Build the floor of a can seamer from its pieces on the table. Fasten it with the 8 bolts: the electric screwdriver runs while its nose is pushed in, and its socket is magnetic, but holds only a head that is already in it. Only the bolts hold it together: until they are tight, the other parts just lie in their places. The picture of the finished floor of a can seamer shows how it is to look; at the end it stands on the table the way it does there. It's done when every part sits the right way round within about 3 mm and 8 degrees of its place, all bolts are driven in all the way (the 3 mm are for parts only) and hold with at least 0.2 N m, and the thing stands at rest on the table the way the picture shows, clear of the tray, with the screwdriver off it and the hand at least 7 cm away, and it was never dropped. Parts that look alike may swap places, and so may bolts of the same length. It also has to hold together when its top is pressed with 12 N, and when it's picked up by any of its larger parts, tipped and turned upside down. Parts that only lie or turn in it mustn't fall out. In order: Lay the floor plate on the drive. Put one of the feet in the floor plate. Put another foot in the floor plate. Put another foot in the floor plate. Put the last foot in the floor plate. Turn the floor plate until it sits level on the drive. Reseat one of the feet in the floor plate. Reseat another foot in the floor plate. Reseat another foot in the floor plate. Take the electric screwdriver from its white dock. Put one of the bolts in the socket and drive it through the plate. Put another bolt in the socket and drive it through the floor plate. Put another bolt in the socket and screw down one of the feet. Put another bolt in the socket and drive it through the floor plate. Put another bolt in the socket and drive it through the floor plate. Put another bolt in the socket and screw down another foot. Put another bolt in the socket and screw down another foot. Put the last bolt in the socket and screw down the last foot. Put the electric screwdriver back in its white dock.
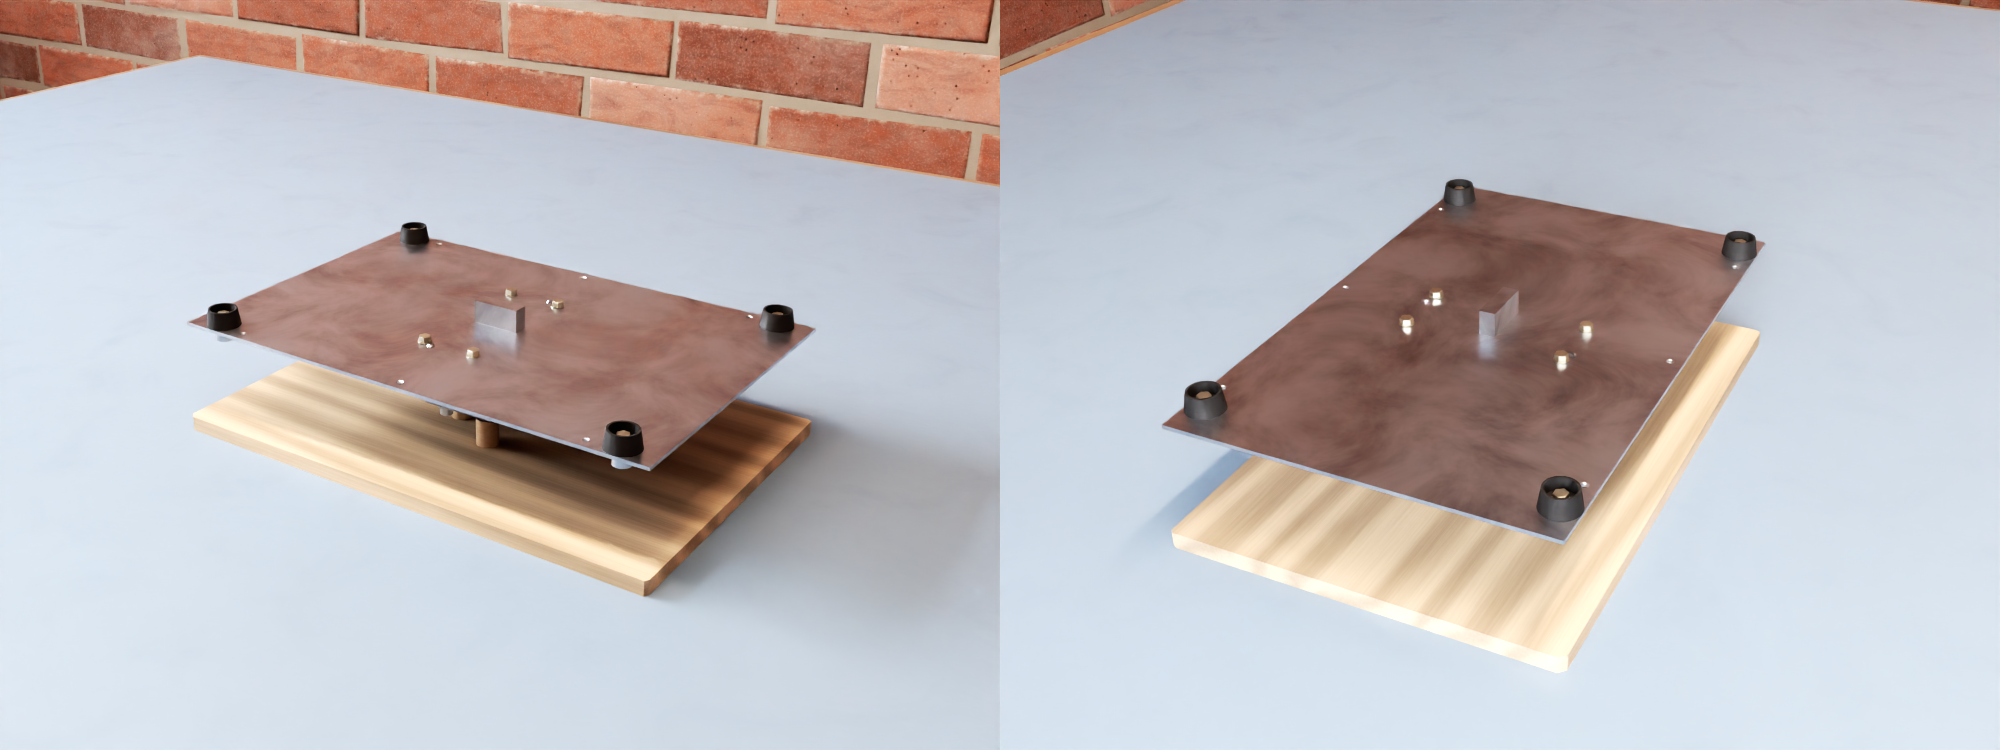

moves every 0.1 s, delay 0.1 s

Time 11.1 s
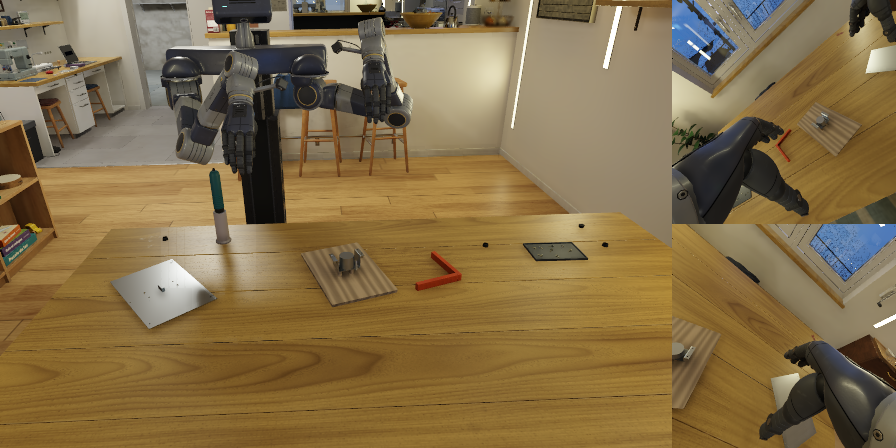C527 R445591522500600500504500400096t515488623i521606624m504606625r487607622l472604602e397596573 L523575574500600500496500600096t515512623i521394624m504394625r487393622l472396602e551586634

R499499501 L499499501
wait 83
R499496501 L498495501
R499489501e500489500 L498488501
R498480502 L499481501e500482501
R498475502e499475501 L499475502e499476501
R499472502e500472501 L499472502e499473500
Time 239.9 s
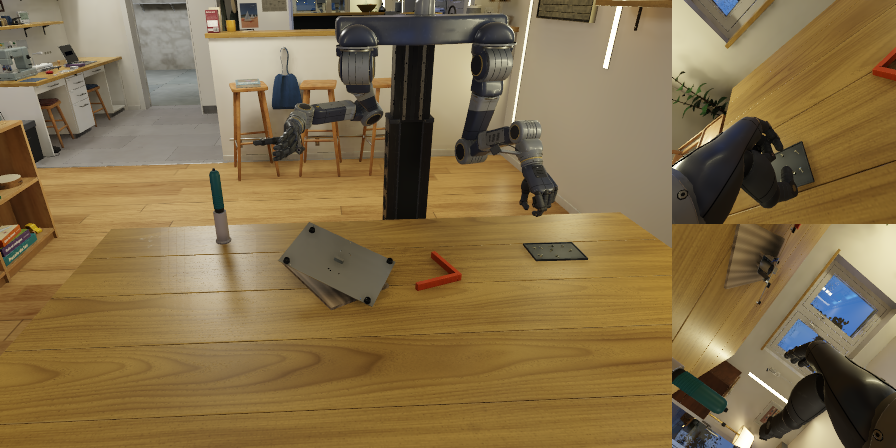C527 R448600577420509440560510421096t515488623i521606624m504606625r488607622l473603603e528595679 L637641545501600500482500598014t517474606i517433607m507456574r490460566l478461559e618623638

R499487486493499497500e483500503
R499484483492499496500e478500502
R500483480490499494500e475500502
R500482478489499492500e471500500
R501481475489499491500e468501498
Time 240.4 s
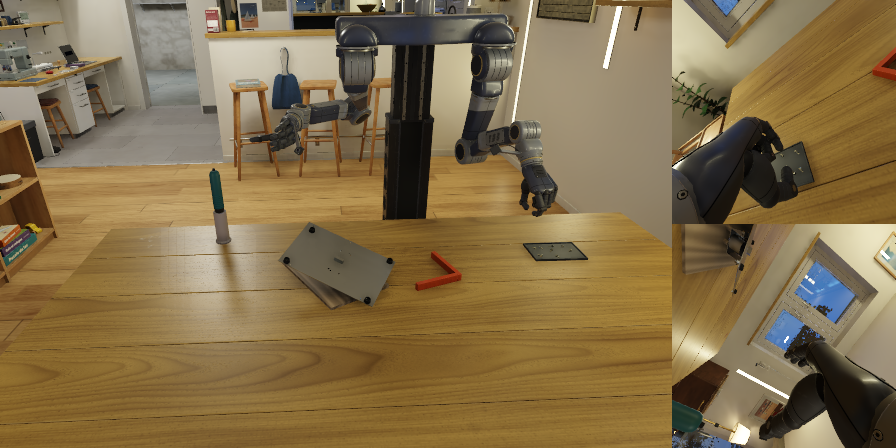C527 R447591567422507438562491422096t515488623i521606624m504606625r488607622l473603603e515595681 L637641545501600500482500598014t517474606i517433607m507456574r490460566l478461559e618623638

R503482473488498489500e466501496
R505484472489498486500
R507486470490498484500e462502490
R510488469491497483500
R513492468493497482500
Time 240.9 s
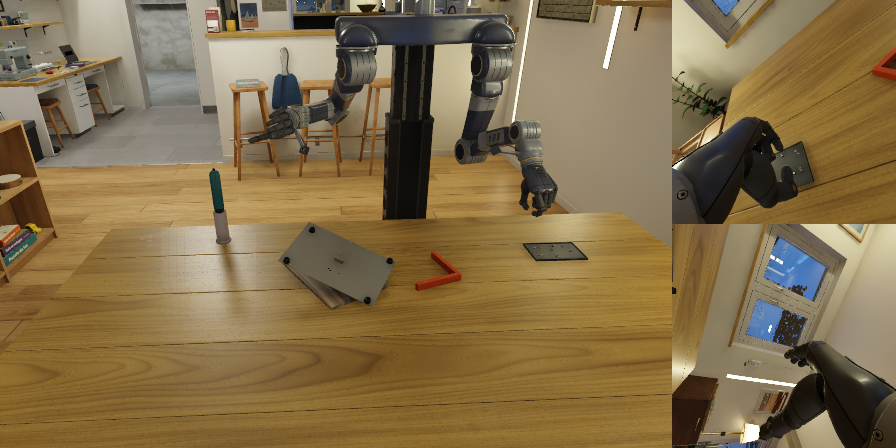C527 R450584550428516433558460429096t515488623i521606624m504606625r488607622l473603603e494595677 L637641545501600500482500598014t517474606i517433607m507456574r490460566l478461559e618624638

R517495467495497481500
R521499468497496479500e464501476
R525503469499495479500
R529507470502495479500
R532509472504495480500
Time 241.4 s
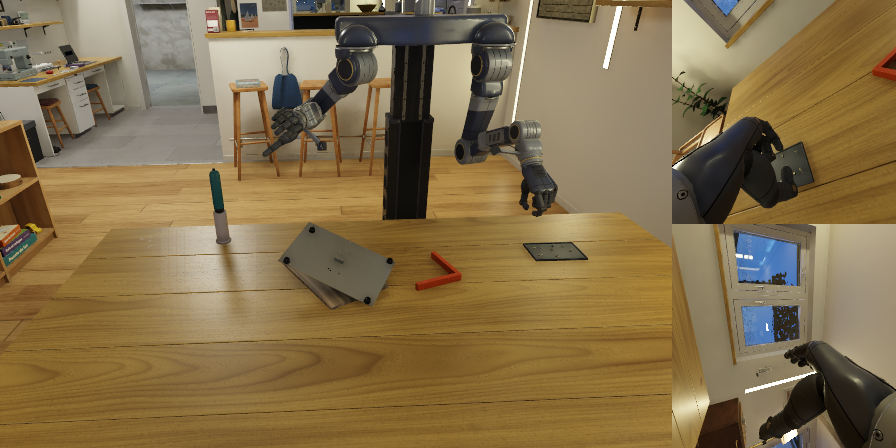C527 R463586532444539427542438434096t515488623i521606624m504606625r488607622l473603603e473595663 L637641545501600500482500598014t517474606i517433607m507456574r490460566l478461559e618623638

R535512476506495480500e475502468
R536514480508495482500
R539514484509495484500e483502468
R539514488510495485500
R538515492510494487500e489502472
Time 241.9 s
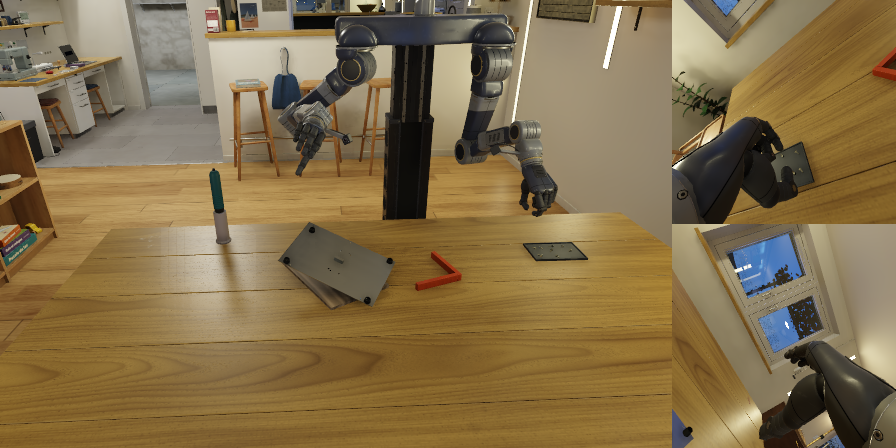C527 R483595521468566432527437427096t515488623i521606624m504606625r488607622l473603603e462595645 L637641545501600500482500598014t517474606i517433607m507456574r490460566l478461559e618623638

R535514496510494489500
R531512499510495491500
R527510500508496494500
R522508501506497495500
R517506502505497496500
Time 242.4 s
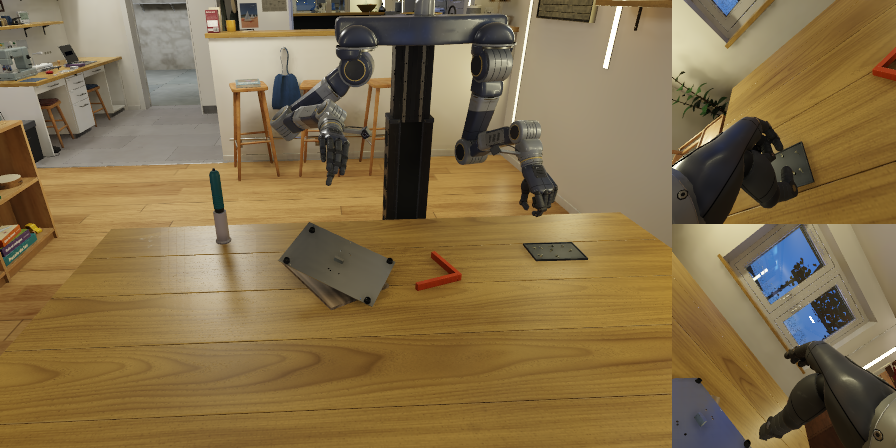C527 R500602520485580442524446419096t515488623i521606624m504606625r488607622l473603603e459596634 L637641545501600500482500598014t517474606i517433607m507456574r490460566l478461559e618624638

R510503502503498498500
hold
hold
R501499501500500500500
hold
hold
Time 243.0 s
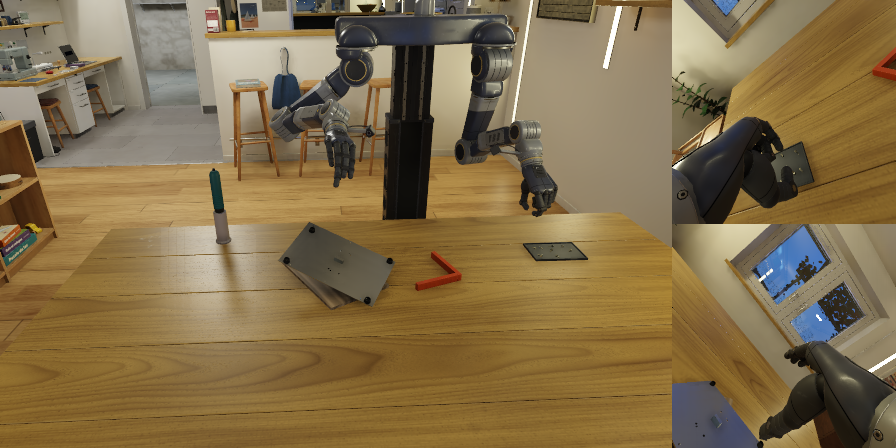C527 R503603520487582444525448418096t515488623i521606624m504606625r488607622l473603603e458596632 L637641545501600500482500598014t517474606i517433607m507456574r490460566l478461559e618624638

hold
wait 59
Re511511503
Re522523504
Re527527504
Re529527502
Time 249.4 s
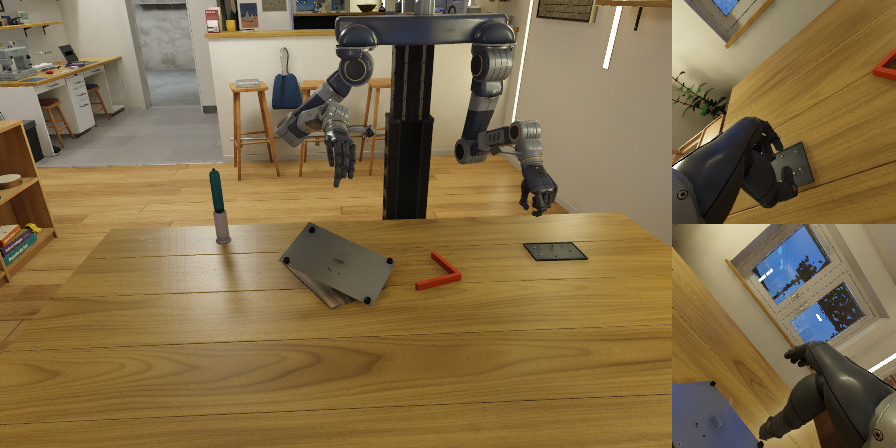C527 R503603520488582444525448418096t515488623i521606624m504606625r488607622l473603603e466604633 L637641545501600500482500598014t517474606i517433607m507456574r490460566l478461559e618623639

Re532526501
Re534524500
Re535522499
Re536521497
Re538519495
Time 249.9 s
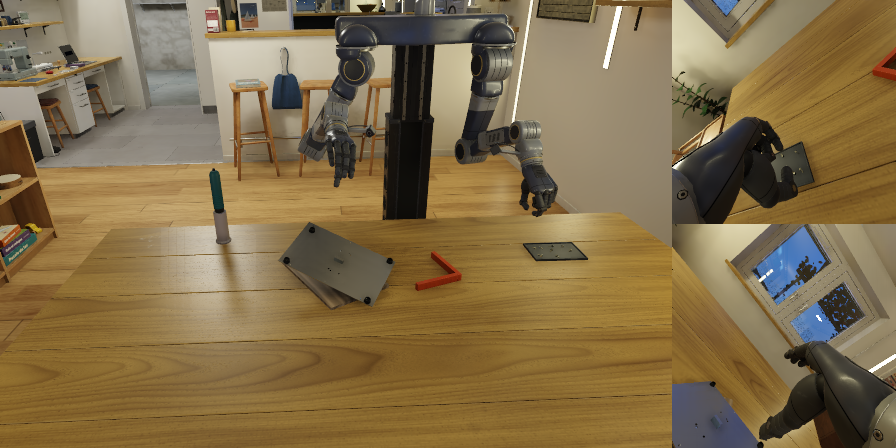C527 R503603520488582444525448418096t515488623i521606624m504606625r488607622l473603603e484616633 L637641545501600500482500598014t517474606i517433607m507456574r490460566l478461559e618623639

Re540517494
Re538513493
hold
Re508503498
hold
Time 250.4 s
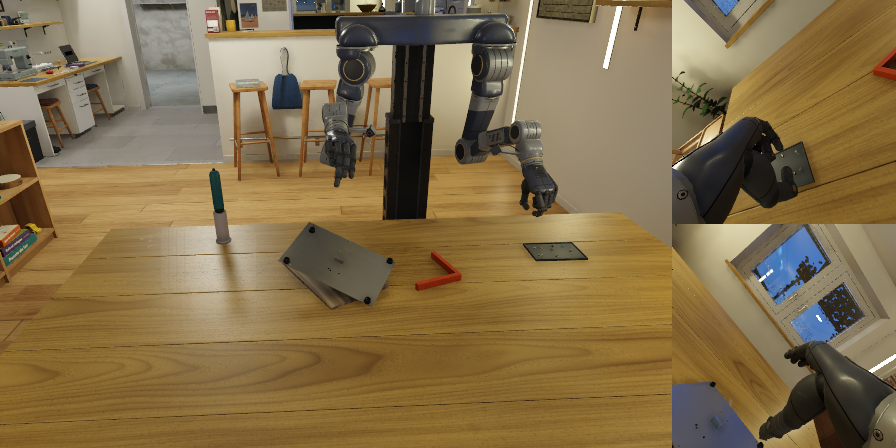C527 R503603520487582444525448418096t515488623i521606624m504606625r488607622l473603603e499622630 L637641545501600500482500598014t517474606i517433607m507456574r490460566l478461559e618623639

hold
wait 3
Rm500497500
Ri498500500m500480497r500487501l500498501
Ri496500500m501452483r500460494l501475506
Ri495500499m502444459r502438468l505445494
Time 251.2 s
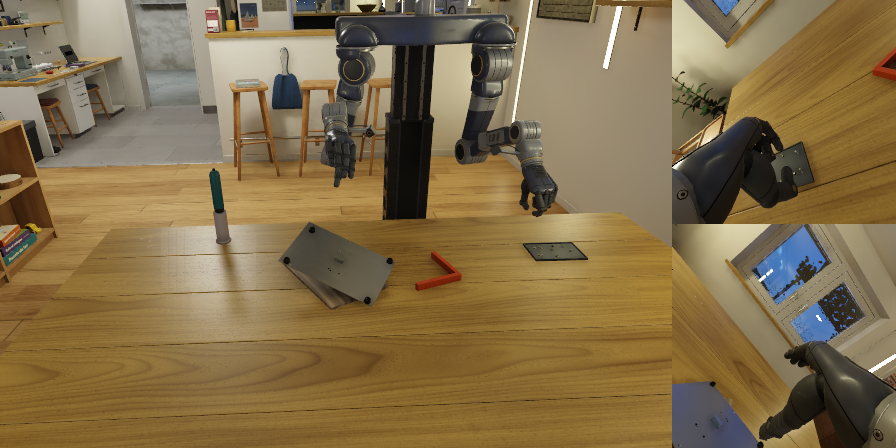C527 R503603520487582444525448418096t515488623i520606624m504593624r488599623l473601604e499622630 L637641545501600500482500598014t517474606i517433607m507456574r490460566l478461559e618623639

Rm502460455r502448450l507440465
Ri498500500m501484467r503474455l505463454
Rl502490464
Rm500500495l500500487
Rr500501495l500500495
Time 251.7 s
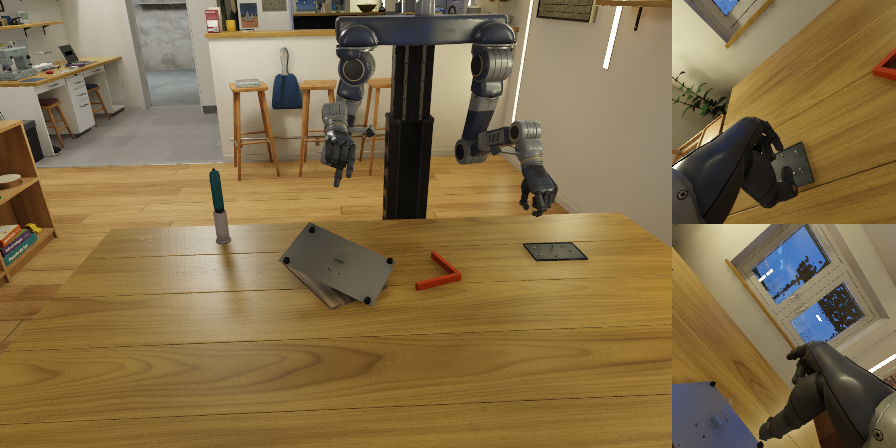C527 R503603520487582444525448418072t515488623i516606624m506543575r490539570l479539563e499622630 L637641545501600500482500598014t517474606i517433607m507456574r490460566l478461559e618623639

Rl500500497
hold
Rl500501499
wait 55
R501501501t500508502i500497501 L499499500
R506509497498502499500t500516501i499489501e509501506 L491498494500502503500
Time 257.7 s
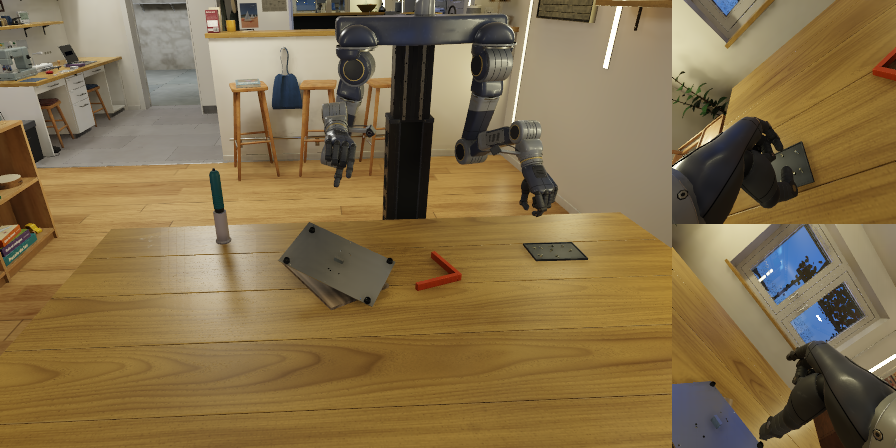C527 R503603520487582444525448418072t515488623i516605624m506544574r490540566l479539560e499622630 L637641545501600500482500598014t517474606i517433607m507456574r490460566l478461559e618623638

R512518492496504497500t500517498i499489502 L481497485501505506500
R517526487494505496500t500513494i500488498 L473496478501508508500
R522532484493505495500t500511488i500489491 L467495475501509509500
R524535481494505494500t501510485i500489487 L464494474501509510500
R522534477494505494500t501511488i501489484 L462494473500510511500
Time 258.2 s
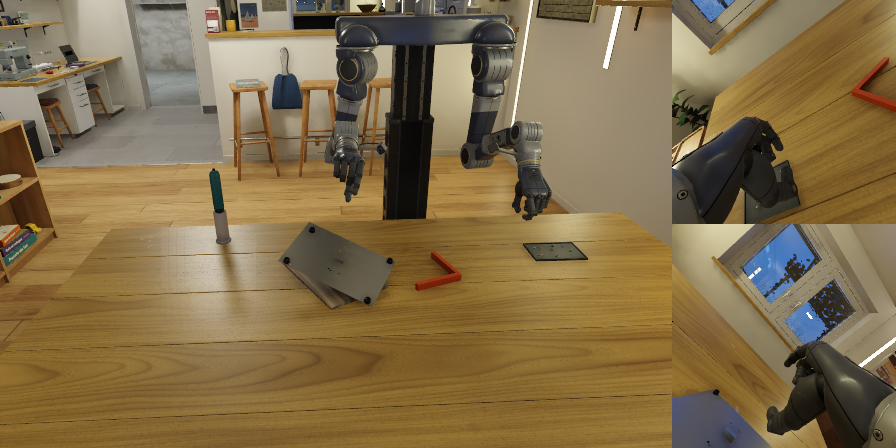C527 R511616513488577438515439422039t515511616i515585620m506544574r490540566l479539560e503622636 L623640535488599503494497600014t517474606i517433607m507456574r490460566l478461559e622625625

R516530470496503495500t500505493i501490490 L462494471500510512500
R508526463499501496500i501496495 L463494471501510512500
R501522463503500497500t500502499i500497499 L466494473501509511500
R496517466505499497500e541501462 L468495477500508509500
R493513471507496499500t500503500i500498499m500500497r500500498l500500498 L469495478500508509500
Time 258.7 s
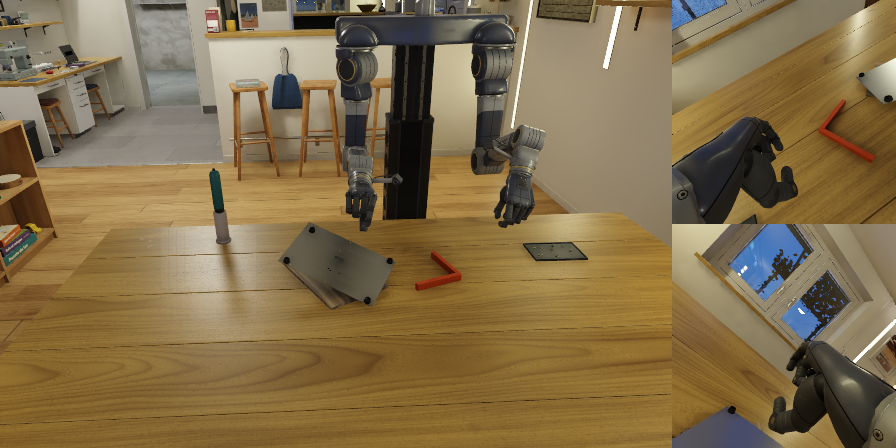C527 R516631495492578437506438422026t516519606i516575608m506544574r490540566l479539560e522625621 L602637519469595509513495599014t517474606i517433607m507456574r490460566l478461559e624623608

R489509479513488502500r500500497 L466494476500509510500
R488506489519480504500i500499500m500500497r500500497l501500497 L464494472500509511500
R488502497520477505500t501501500i500499500m500500497r500500497 L463494471501509511500
R489501503520477506500r500501498l500501498 L463494471501509511500
R489500508521478507500t501499500i500500501m500500504r500500502l500500502 L463494472500510511500
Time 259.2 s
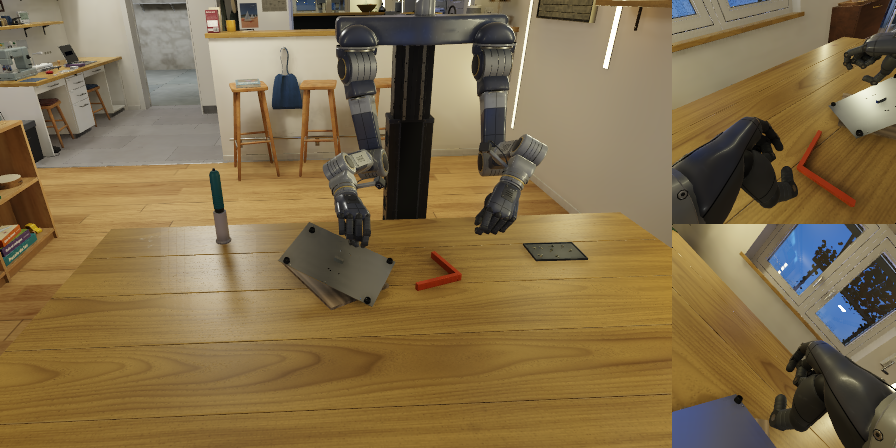C527 R511636488502592462534463413022t516522606i517573607m506544570r490540562l479539556e528619594 L582634505454587517531497595014t517474606i517433607m507456574r490460566l478461559e623616590

R490500510521478507500t500499500r500500502 L463495472500510511500
R490500510521477507500l500500502 L464495473500509511500
R490501510521477507500m500500501r500500502l500500502 L467495475500508510500
R490501510521478507500 L473496479500506508500
R491503511521478507500 L481496485500504506500
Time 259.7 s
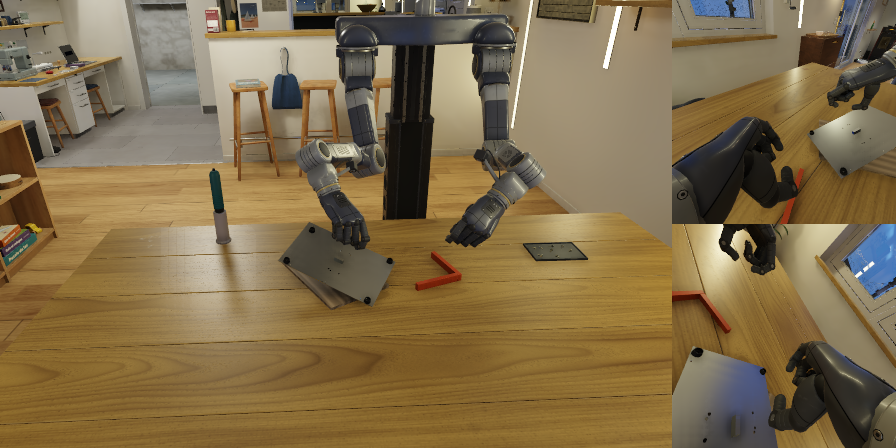C527 R505637493497600500571502430023t517521606i517573608m506544574r490540565l479539559e519606572 L563631490443577528547503588014t517474606i517433607m507456574r490460566l478461559e617603573

R491506512521478507500 L491498494
R492509513519480506500
R493513512513486504500
R495517511507492502500 L502499501500500501500
R497518509 L501499501
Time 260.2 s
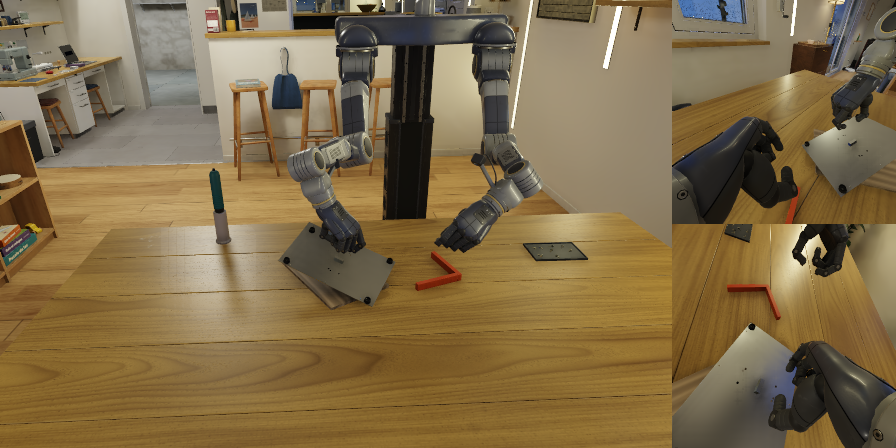C527 R499643500482594528588528462023t517521606i517573608m506544574r490540566l479539560e511597563 L559630488440574530549505587014t517474606i517433607m507456574r490460566l478461559e616601570

R498515506
R499508504
hold
hold
hold
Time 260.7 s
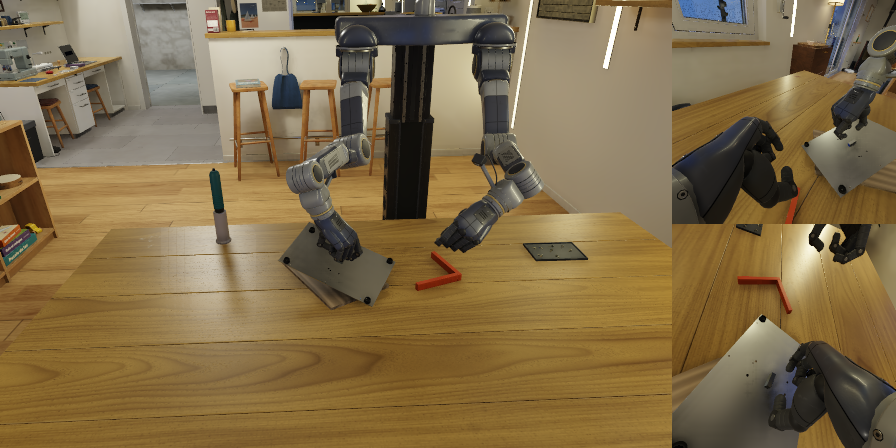C527 R498648502481594529589529464023t517521606i517573608m506544574r490540566l479539560e510599564 L559630487440574530549505587014t517474606i517433607m507456574r490460566l478461559e616601570

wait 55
R502501503
R504507507
R505513510
R504514511
R503512509
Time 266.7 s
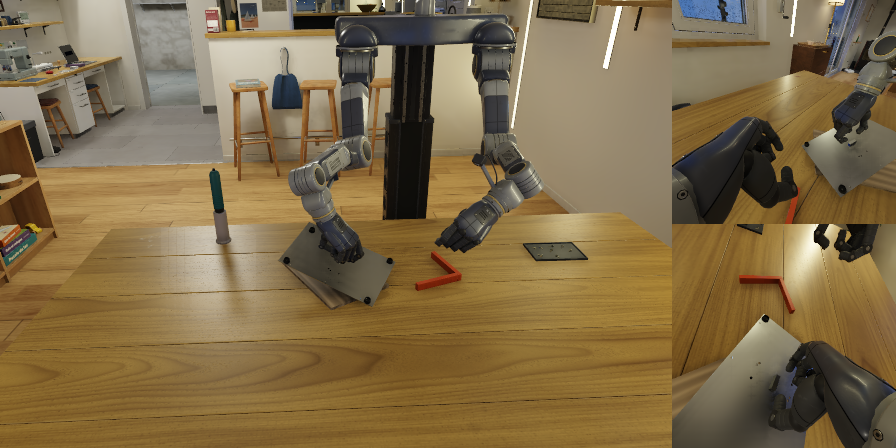C527 R500652505481594529589529464023t517521606i517573608m506544574r490540566l479539560e512602568 L559630487440574530549505587014t517474606i517433607m507456574r490460566l478461559e616601570

R501509506
R500507503
hold
hold
Rt500502500i500497499
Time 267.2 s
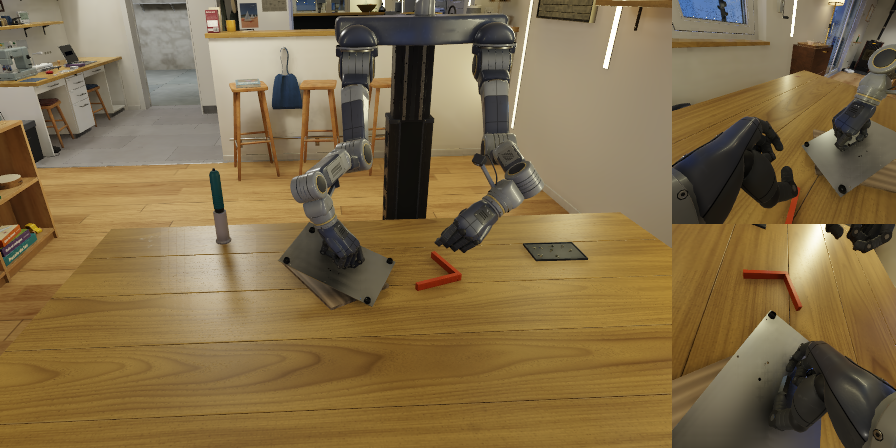C527 R500656507481594529589529464023t517521606i517573608m506544574r490540566l479539560e512604569 L559630487440574530549505587014t517474606i517433607m507456574r490460566l478461559e616601570

Rt501505500i501495499
R500499502i501495500
Ri500495500
Rt500502500i500495500
Ri501495500
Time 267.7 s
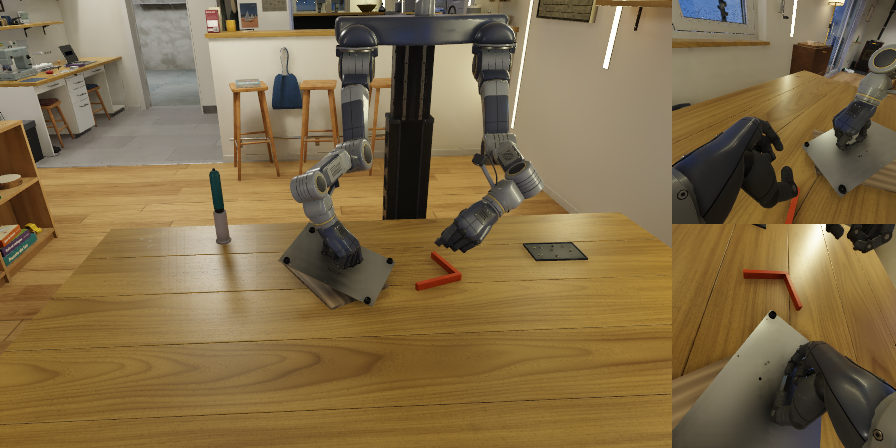C527 R500656507481594529589529464014t517526606i517566608m506544574r490540566l479539560e512604569 L559630487440574530549505587014t517474606i517433607m507456574r490460566l478461559e616601570

Rt500502500i501495500
Rt500503500i500498500
Rt500502499i500497498
Rt500507497i501493496m500500497r500500498l500500498
Rt501512495i502488494r500500497l501500497
Rm500500497
Rt501513495i502486494m500500497r500500497l501501497
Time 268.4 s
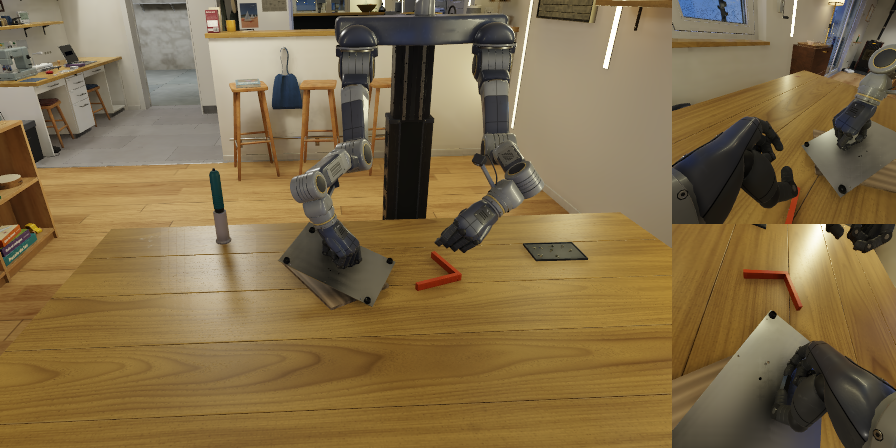C527 R500656507481594529589529464011t517528606i518564608m506544571r490540564l479539558e512604569 L559630487440574530549505587014t517474606i517433607m507456574r490460566l478461559e616601570

Rm500500497r500500497
Ri503486493m500500497l500500498
Rm500500497r500500497l500500498
Rt501513494m500500497l500500498
R501499501m500500497r500501497l500500498
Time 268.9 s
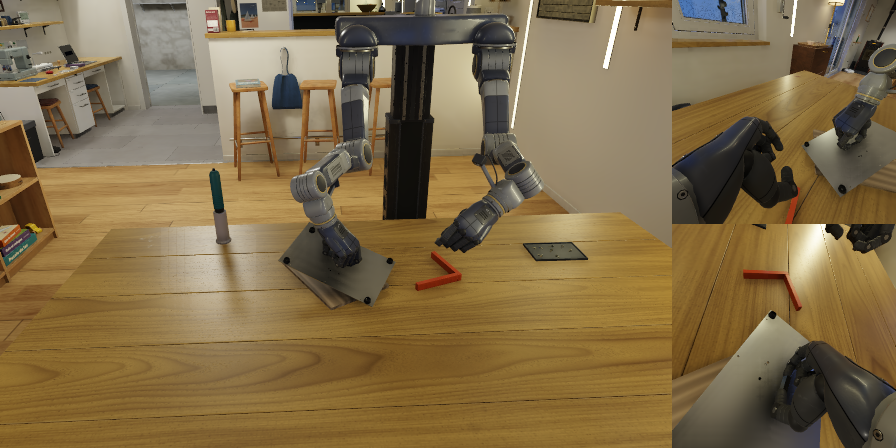C527 R500656507481594529589529464010t518528607i518563608m506544567r491540559l479540554e512604569 L559630487440574530549505587014t517474606i517433607m507456574r490460566l479461559e616601570

Rm500500497l500500498
R501497502m500501498l500501498
R501496502m500501498r499501499
R500496502498499499500t501514494i502485493l500501499
R500496501497500498500r499501499
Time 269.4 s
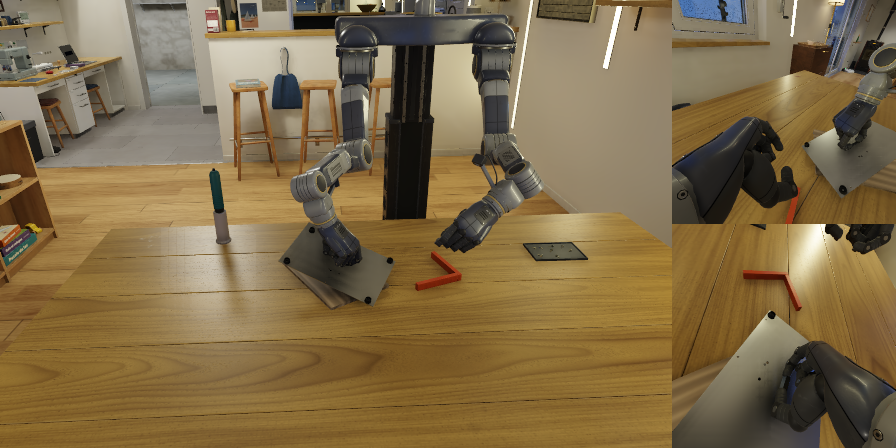C527 R500655507481594529589529464009t518529607i519562608m506545563r490541557l479541551e512604569 L559630487440574530549505587014t517474606i517433607m507456574r490460566l478461559e616601570

R500497501497500498500r500501499
R500497502497500498500t501513493i501486492r500501499l500501500
R500497502497500498500
R500498501497500498500t501514493i501485491
R500498501497500499500t502514493
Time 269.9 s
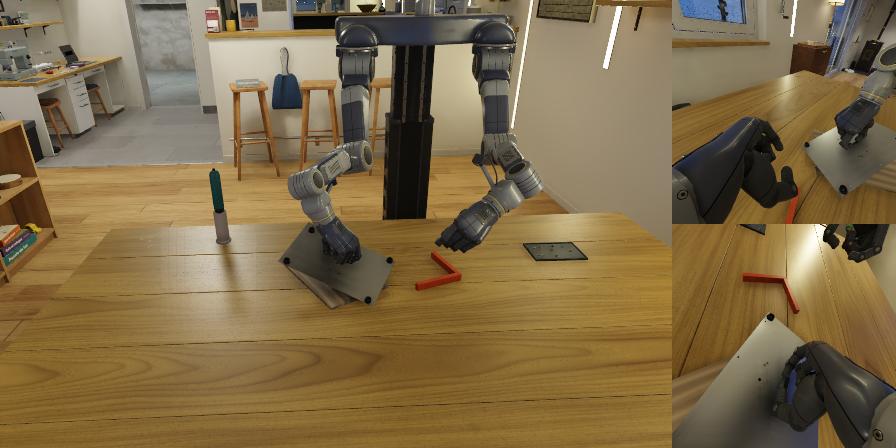C527 R500655507485596523590523463008t517530607i519562609m506545563r490543556l479542551e512606571 L559630487440574530549505587014t517474606i517433607m507456574r490460566l478461559e616601570

R499497501498500499500i503484491
R500500501499500499500t501506498i501495499
hold
Rt501507497i501494498
Rt501508496i501493497
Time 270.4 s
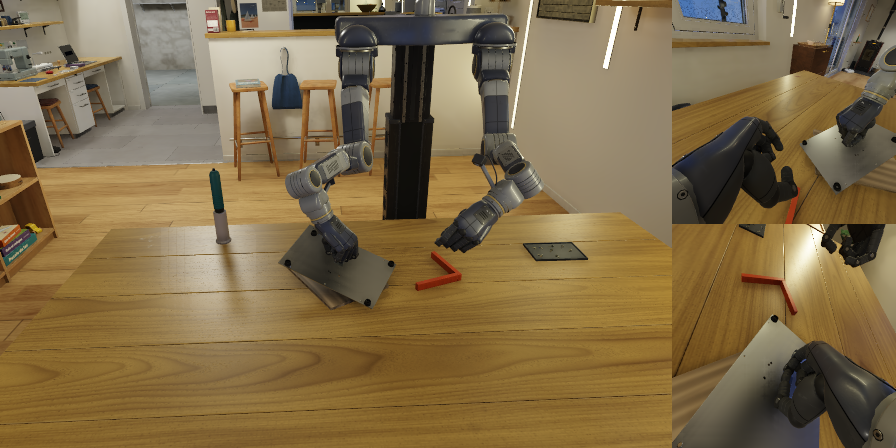C527 R500654506486597520590521462000t518540604i521551605m506545562r490543556l479542551e512606572 L559630487440574530549505587014t517474606i517433607m507456574r490460566l478461559e616601570

Rt501509496i500491497
Ri500491496
Rt502510495i502490495
Rt502512494i502490494
hold
Ri502489493
Rt502512493
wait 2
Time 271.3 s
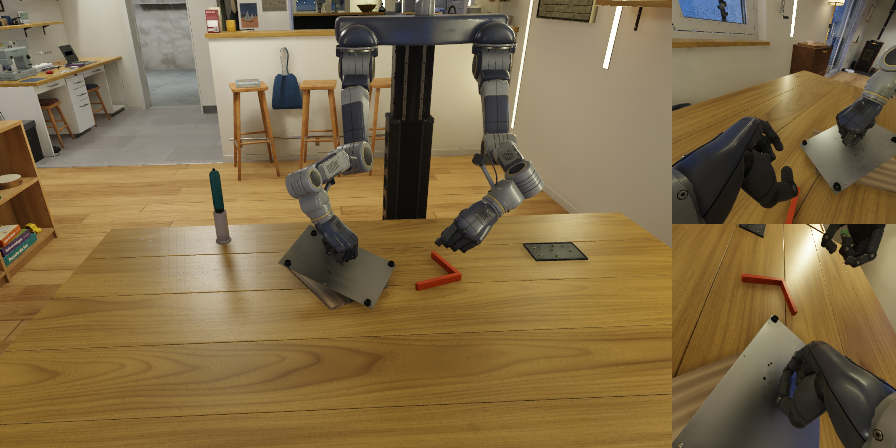C527 R500654507486597520590521462000t518541606i520550607m506545562r490543556l479542551e512606572 L559630487440574530549505587014t517474606i517433607m507456574r490460566l478461559e616601570

Rt502513493
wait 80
R501496501t502510493i502491493m500500501r500500501
R502491500t501502498i500500498m500499505r500499504l500500502
R502488499500504502500t500491500i498511500m500498506r500498509l501497505
R501487498499511503500t500488501i498515501m500499507r500499506l501496506
R501489499498518505500m500500505r500499506l500498506
R500493500497524507500t500494501
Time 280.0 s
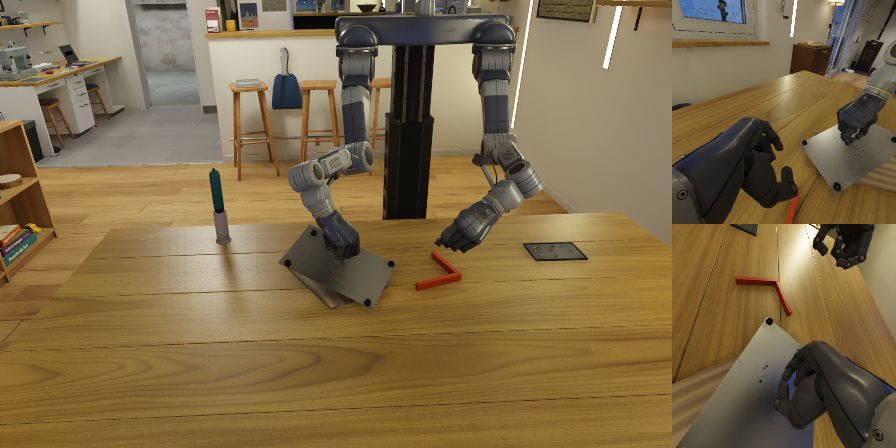C527 R500649505485597521585523452006t517532606i518562607m506543569r490541563l479539556e515608573 L559630487440574530549505587014t517474606i517433607m507456574r490460566l478461559e616601570

R500497500496528508500m500500502
R500498500496528508500t500499500m500500503l500500501
R500498500496527508500
R500498500497527508500
R500498500497527507500
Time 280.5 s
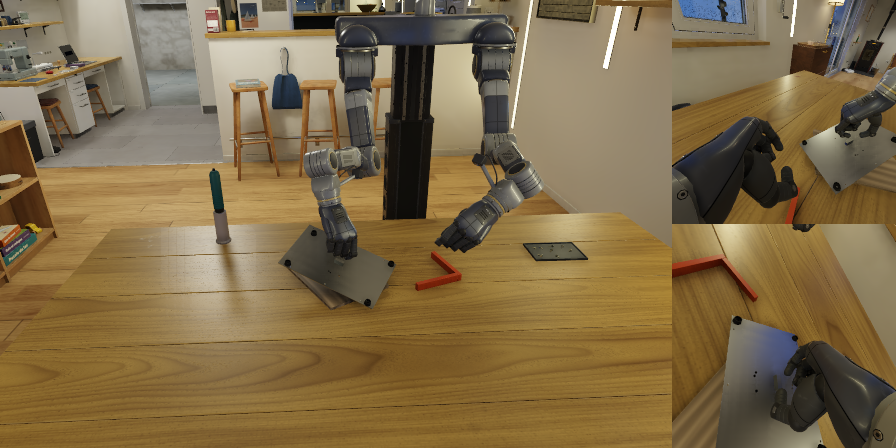C527 R500648505483596523546529416011t518528607i517566608m506543574r490540566l479539559e521614582 L559630487440574530549505587014t517474606i517433607m507456574r490460566l478461559e616601570

R500498500496527507500
R499499501496526508500
R499499501497526508500
R499498500497527508500
R500498500496527508500
